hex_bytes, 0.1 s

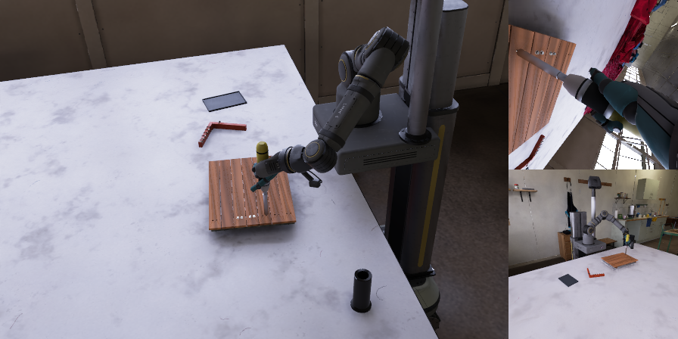R -43 871 1195, -29 44 85, -93 9 -36, 0, tips 57 80 65, 18 26 65, 4 24 52. Base. Camera 1802, -4 59 80, 100 6 0

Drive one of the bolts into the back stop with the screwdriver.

80180380B800800800FFF800800800800800800800800800800800800
